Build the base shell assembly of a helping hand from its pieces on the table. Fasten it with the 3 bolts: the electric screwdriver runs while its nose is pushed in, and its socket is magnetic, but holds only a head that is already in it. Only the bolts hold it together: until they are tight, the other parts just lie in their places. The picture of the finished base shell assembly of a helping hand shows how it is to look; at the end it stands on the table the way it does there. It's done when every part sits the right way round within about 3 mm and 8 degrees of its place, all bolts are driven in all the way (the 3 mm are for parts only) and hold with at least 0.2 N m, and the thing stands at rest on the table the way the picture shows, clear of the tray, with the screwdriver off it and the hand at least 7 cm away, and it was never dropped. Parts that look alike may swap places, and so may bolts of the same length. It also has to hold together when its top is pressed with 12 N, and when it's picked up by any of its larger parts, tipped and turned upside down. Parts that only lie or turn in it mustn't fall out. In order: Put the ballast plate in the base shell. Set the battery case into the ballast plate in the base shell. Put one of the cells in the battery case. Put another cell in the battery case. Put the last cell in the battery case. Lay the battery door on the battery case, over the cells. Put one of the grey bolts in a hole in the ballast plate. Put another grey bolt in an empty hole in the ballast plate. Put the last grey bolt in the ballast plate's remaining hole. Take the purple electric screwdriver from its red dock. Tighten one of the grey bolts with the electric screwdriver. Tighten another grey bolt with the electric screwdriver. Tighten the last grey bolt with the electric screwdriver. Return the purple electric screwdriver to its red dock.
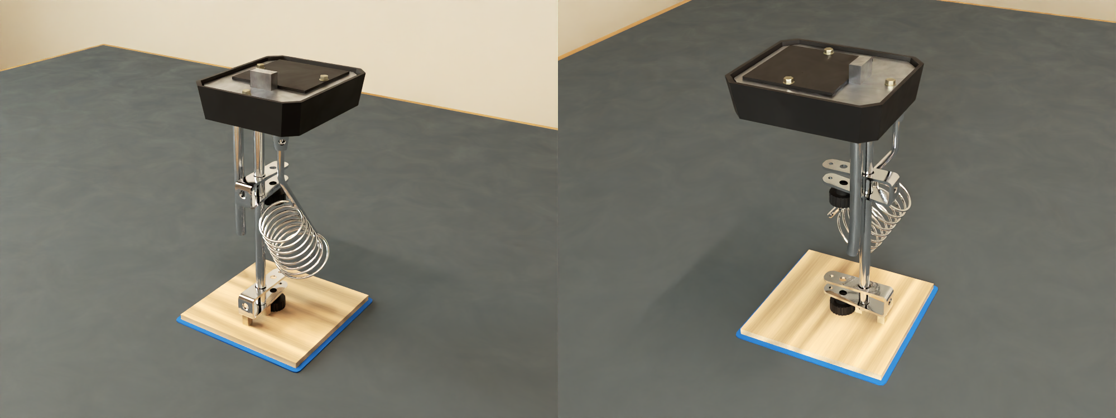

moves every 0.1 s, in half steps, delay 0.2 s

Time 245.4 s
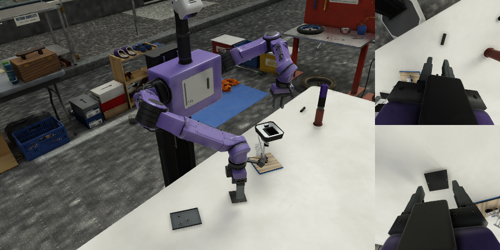C533 R531724465501600502491499600072e457630471 L597696572495598517599504511027e604637647

L504598515508506496500
L500582507
L499566504502504497500
L499544502
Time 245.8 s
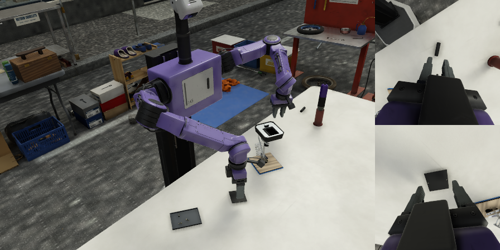C533 R531725465501600502491499600072e457630471 L600713578497597523600501506027e604642648

L499524502500502500500
hold
hold
L500500500
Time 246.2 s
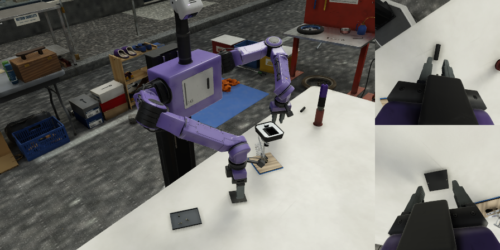C533 R531725465501600502491499600072e457630471 L600721579499597525600500505027e605643646

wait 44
L499504502
L498518503
L495534507
L496546509500498500500
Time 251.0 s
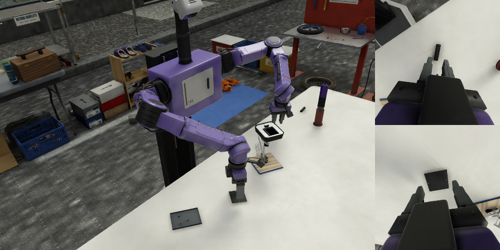C533 R531725465501600502491499600072e457630471 L600722579498597525600500505027e605644646

L497550508
L498542506
L498532506
L498520503
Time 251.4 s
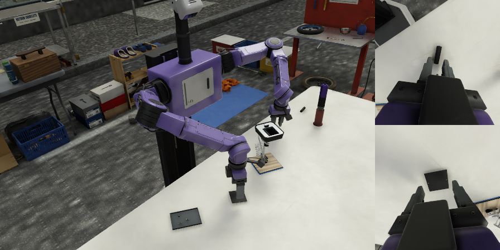C533 R531725465501600502491499600072e457630471 L599727580498597525600500505027e605645645

L499510502
hold
hold
L500500500500500500482
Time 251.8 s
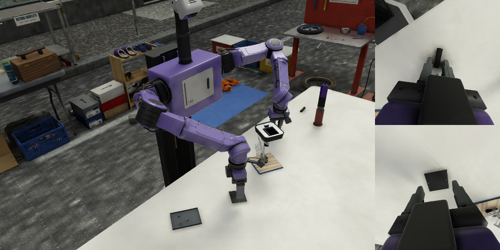C533 R531725465501600502491499600072e457630471 L599732581498597525600501506027e605646645

hold
hold
hold
hold
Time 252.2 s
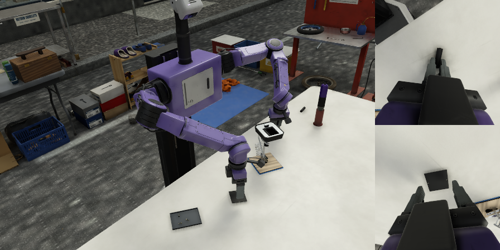C533 R531725465501600502491499600072e457630471 L599732581498597525600500506013e605646645

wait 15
L500498500
L500480500e497504512
L499458502498498499500
L499430502499484494500
L498408503498464489500
L498384499498440482500
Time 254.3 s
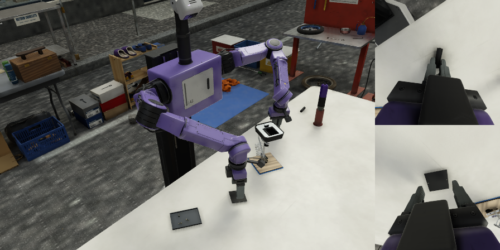C533 R531725465500600502491498600072e457630471 L599728581498597524600500506013e605646646

L498370496496420478500
L494364484494404474500
L489366473493394471500
L484376460493386471500e505442472
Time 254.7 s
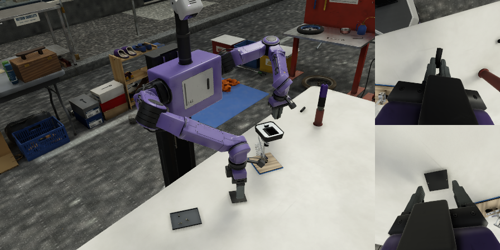C533 R531725465501600502491498600072e457630471 L599711580500598522593492536013e603643651

L481388446491384470500
L477404434490382472500
L474418422488382472500
L472430413485382473500
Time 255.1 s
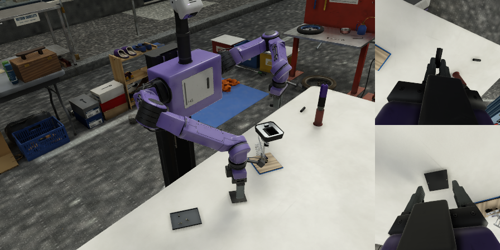C533 R531724465500600502491499600072e458630471 L596692575504598519556482581013e603636649

L469440406482382473500
L467450403481382475500e479414410
L464456400480382476500
L462460399479382478500
